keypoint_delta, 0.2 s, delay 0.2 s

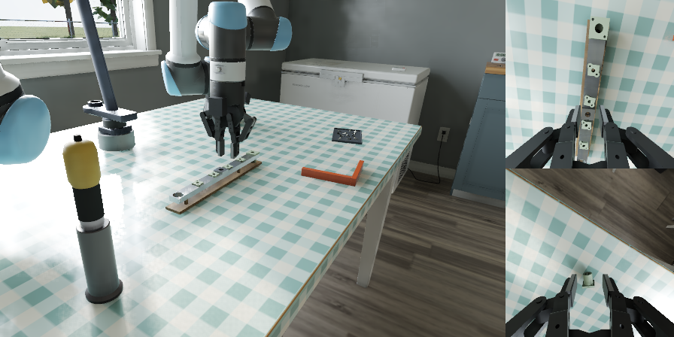R -450 257 57, 0 100 1, -100 0 4, 38. L -50 259 739, 0 100 -2, 91 -1 -41, 27. Camera 342, 1 39 92, 100 -3 0

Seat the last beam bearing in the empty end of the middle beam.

R507527508493498531502498522
